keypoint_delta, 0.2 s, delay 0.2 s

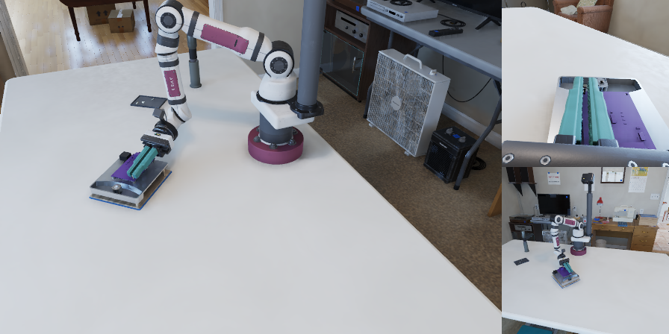R -308 656 885, -40 24 -89, -91 0 41, 6. Camera 721, 0 59 81, 100 0 0

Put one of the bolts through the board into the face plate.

R500503500495501503506501499
